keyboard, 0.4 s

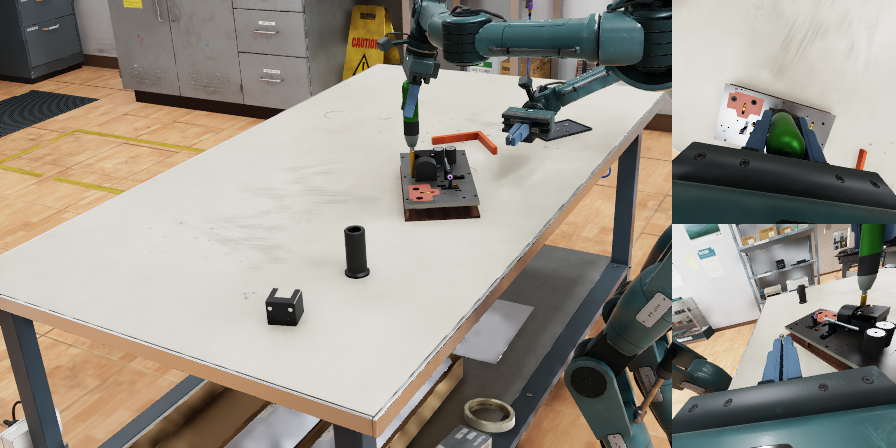R 347 670 1826, -53 12 -84, -84 0 54, 2. L 116 575 1808, -25 97 0, -3 -1 100, 34. Base. Camera 776, -3 42 91, 100 7 0

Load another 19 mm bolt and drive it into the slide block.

R> x2 L> a1 r15 x34
